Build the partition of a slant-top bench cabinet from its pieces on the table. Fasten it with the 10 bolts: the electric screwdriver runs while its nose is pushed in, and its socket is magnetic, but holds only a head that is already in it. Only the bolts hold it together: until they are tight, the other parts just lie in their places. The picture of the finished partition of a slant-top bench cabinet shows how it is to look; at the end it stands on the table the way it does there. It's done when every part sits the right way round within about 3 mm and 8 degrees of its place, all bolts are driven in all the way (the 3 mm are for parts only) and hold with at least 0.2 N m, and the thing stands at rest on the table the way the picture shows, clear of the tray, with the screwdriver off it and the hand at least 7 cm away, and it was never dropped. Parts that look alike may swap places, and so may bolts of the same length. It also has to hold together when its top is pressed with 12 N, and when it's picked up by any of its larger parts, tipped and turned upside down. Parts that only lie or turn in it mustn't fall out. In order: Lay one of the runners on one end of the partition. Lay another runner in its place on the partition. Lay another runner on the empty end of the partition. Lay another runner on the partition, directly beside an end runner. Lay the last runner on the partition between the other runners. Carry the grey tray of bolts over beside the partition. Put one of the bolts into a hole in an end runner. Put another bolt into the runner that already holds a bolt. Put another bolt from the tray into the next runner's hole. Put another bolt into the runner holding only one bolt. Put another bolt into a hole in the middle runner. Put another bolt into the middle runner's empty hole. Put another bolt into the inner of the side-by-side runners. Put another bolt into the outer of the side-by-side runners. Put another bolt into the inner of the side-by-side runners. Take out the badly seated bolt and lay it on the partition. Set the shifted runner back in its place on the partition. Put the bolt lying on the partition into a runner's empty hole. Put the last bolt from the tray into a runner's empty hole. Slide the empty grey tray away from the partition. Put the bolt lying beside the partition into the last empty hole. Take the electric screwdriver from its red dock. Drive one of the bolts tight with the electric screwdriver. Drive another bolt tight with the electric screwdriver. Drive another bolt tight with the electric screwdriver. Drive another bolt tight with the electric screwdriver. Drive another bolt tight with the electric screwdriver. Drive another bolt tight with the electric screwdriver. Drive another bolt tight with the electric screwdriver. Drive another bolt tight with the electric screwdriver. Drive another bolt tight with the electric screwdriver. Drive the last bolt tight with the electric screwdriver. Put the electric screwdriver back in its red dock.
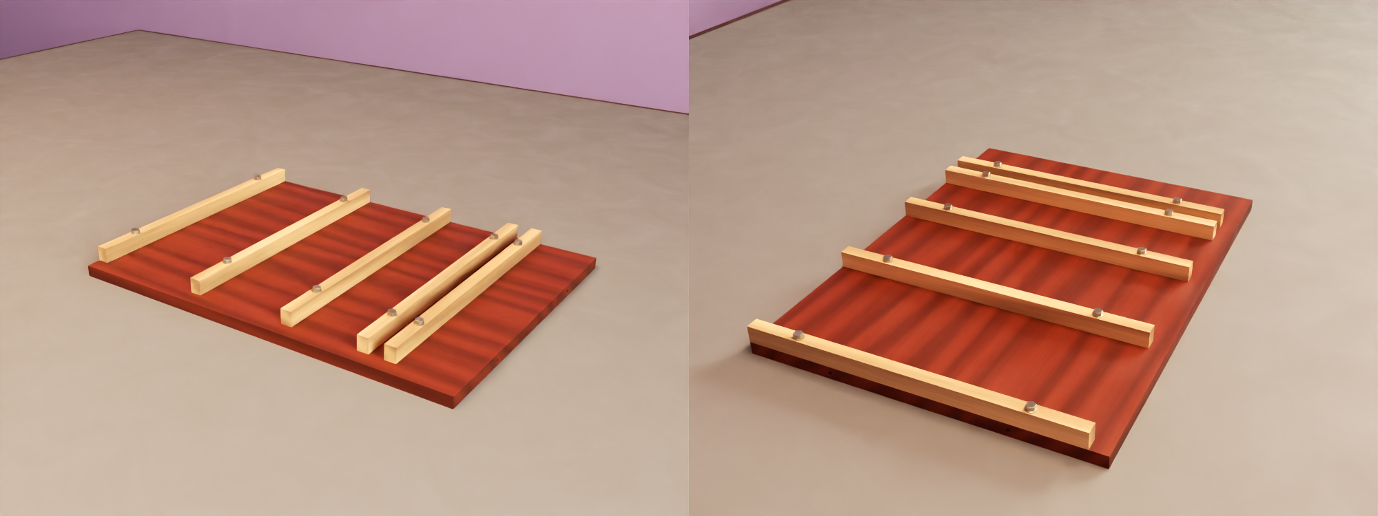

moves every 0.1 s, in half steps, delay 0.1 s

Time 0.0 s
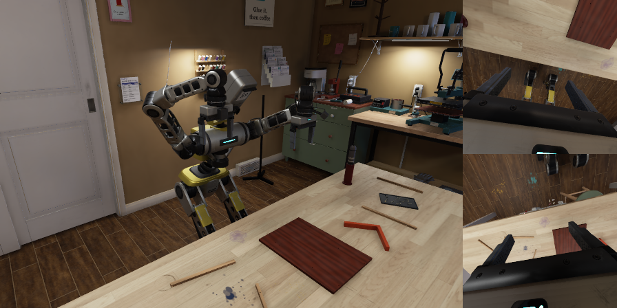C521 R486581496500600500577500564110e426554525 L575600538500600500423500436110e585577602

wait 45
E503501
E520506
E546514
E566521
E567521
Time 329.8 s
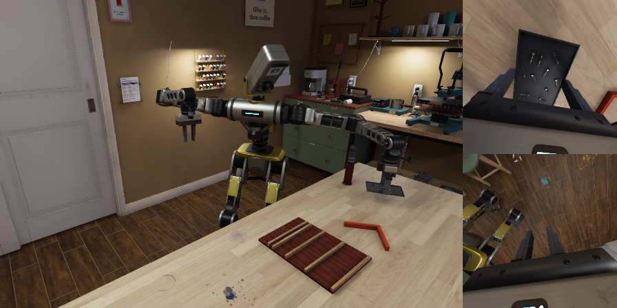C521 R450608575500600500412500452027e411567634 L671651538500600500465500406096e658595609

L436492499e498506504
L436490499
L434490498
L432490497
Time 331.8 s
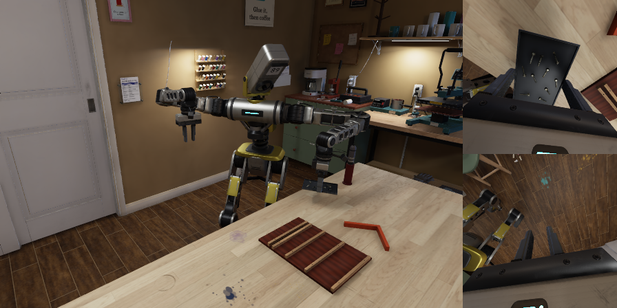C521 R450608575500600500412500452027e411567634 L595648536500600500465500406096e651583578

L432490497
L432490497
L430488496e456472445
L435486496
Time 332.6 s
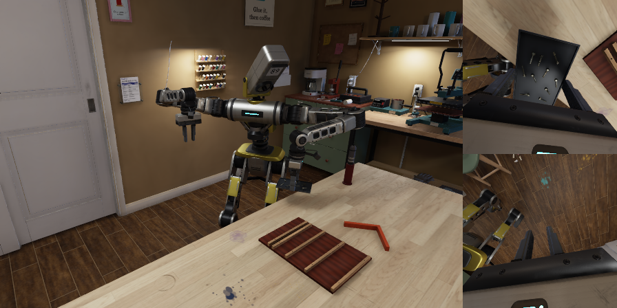C521 R450608575500600500412500452027e411567634 L568646535500600500465500406096e635575558

L460494500
L464494500
L471492499
L475492501
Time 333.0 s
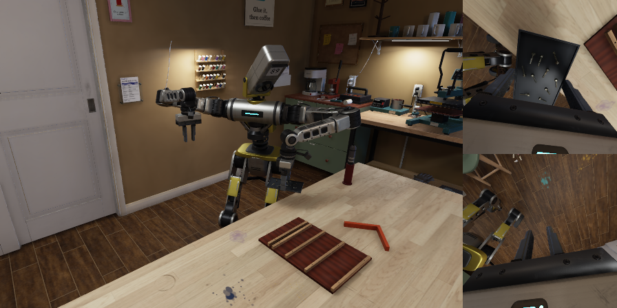C521 R450608575500600500412500452027e411567634 L558645534500600500465500406096e626573551

L481494502
L487494500
L492494498
hold
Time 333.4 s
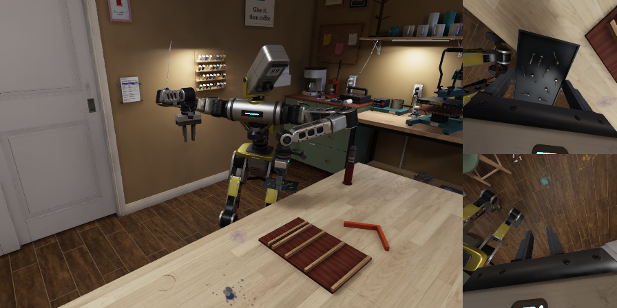C521 R450608575500600500412500452027e411567634 L554645534500600500465500406096e623573550

hold
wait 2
B500500499
R497500505 L497494501 B500500493
R491500513500504500500 L486494497500504500500 B500500480
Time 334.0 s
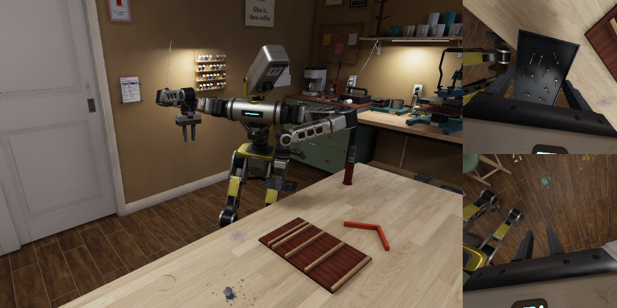C521 R450608575500600500412500452027e411567634 L554645534500600500465500406096e623573550

R481500524500508500500 L469494496500508500500e469490485 B500500466
R475500535500510500500 L457492498500510500500 B500500453
R475500537500510500500 L456492501498510499500 B500500442
R482498536500510500500 L461494502498510499500 B500500434
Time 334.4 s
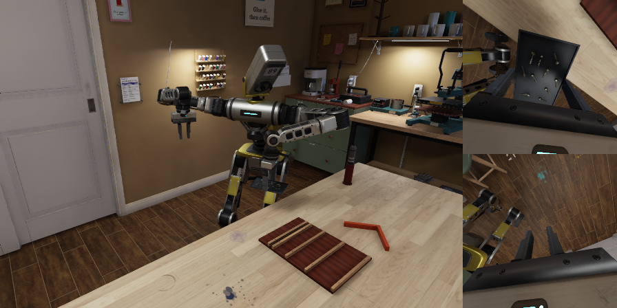C521 R439608592500600500405500468027e410569660 L534645533500600500449500414096e600571536

R487498532500510500500 L467494504500510500500 B500500430
R491500525500506500500 L476494504 B500500428
R495500515500504500500 L485494503500504502500 B500500428
R499500506 B500500432
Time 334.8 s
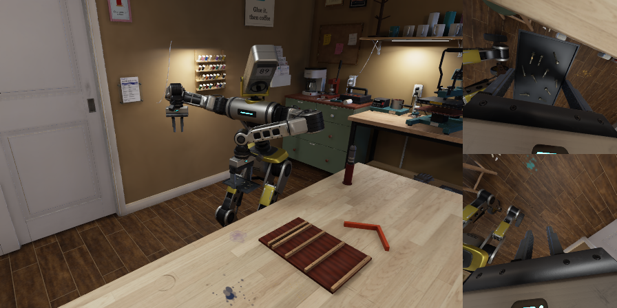C521 R429608617500600500400500492027e415571686 L508645537500600500430500429096e577571526

R503500494500498500500 L506494499500498500500 B500500439
R505500484500496500500 L516494495500494500500 B500500448
R504498476500494500500 L524494490500494500500 B500500459
R503498468500492500500 L532494487500492500500 B500500472
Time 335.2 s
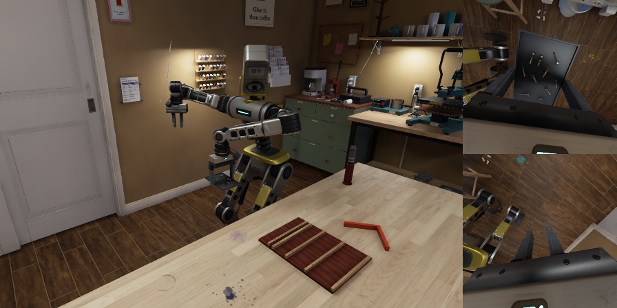C521 R426608638500600500401500511027e426570709 L488645544500600500418500443096e553572520

R504500460500488500500 L539494482500490500500 B500500487
R504500454500488500500 L541494481500488500500 B504500498
R504500457500490500500 L539494483500488500500e542498498 B512500503
R502502470500492500500 L527496488500492500500 B523500505
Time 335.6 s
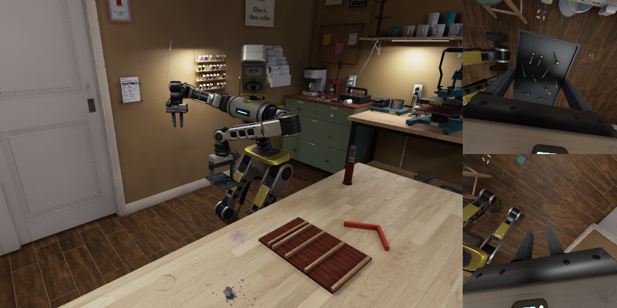C521 R426608634500600500400500508027e424569705 L491645543500600500419500441096e557572519

R499502482 L513496493 B535500507
R499500488500498500500 L508494495500498500500 B544500509
R499500492500498500500 L506494496 B552501510
R500500494500498500500 L506496498500498498500 B558501512
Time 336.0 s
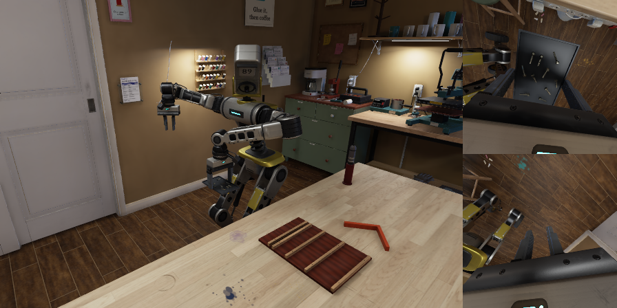C521 R416608618500600500400500502027e411568689 L486645531499600500423499436096e554572511

R500500494500498500500 L504496498 B563501513
R500502496 L502496500500498500500 B566501513
L502494500 B566501513
Re502492502 L502494500 B564501514
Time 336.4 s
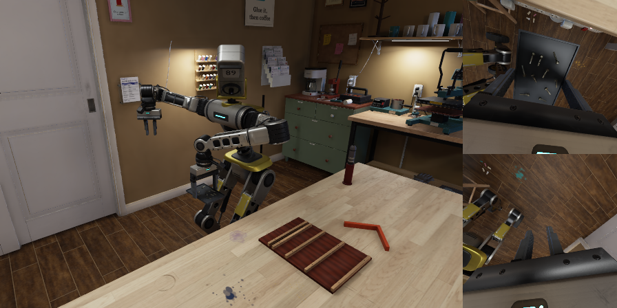C521 R396608596500600500400500496027e388567666 L471645512500600500426500432096e538573494

B561500513
L500494502 B557500512
R500500504 L498494502 B550500510
L498494502 B541501508
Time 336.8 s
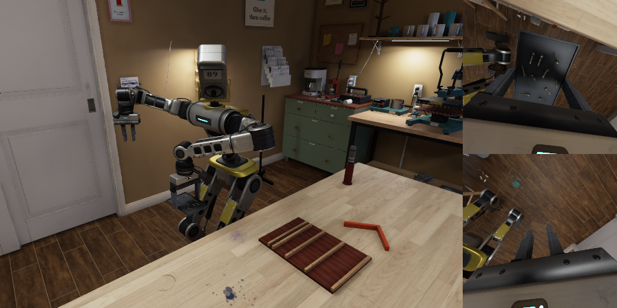C521 R376608573500600500400500492027e366566644 L455645493500600500429500429096e523572478

R502498506 L498492504500502500500 B531501506
R502498508500502500500 L496492504 B521500505
R500498510 L494492504500502500500 B510500503
R500498510 L494492504 B503500503
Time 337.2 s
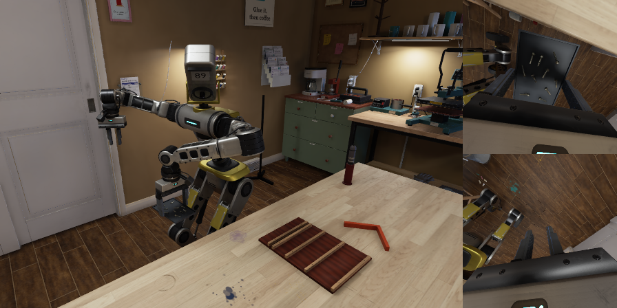C521 R366608562500600500400500491027e355567632 L445645482500600500430500428096e514572468

R502498504 L502492502 B502500508
R502500492 L510494498498498502500 B505500517
R505500478500496500500 L518496493500494500500 B508500526
R510500473500492500500 L526496494500492500500 B511500534
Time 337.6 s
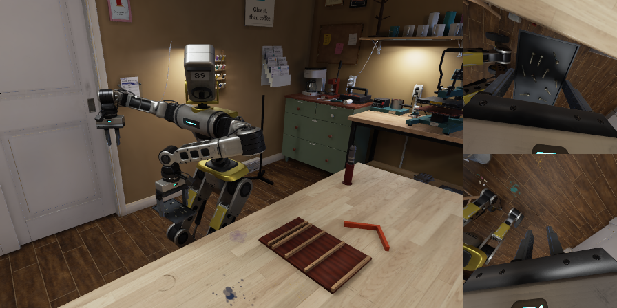C521 R366608556500600500401500487027e351566623 L449645480499600500433499426096e520573469

R510500475500492500500 L528494496500494500500 B513500542
R509500475500494500500 L527494497500494500500 B515501549
R510500475498494500500 L525494498500494500500 B517501555
R512498478498494502500 L525496499500494500500 B518501561
